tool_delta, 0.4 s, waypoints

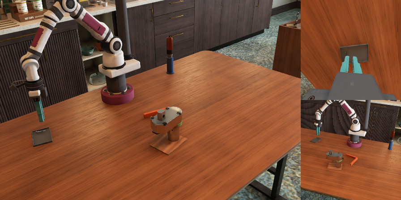R -499 655 1062, -2 100 -8, 20 -7 -98, 9. Camera 737, -3 49 87, 100 5 0

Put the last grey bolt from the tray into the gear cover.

R479488509506494483501
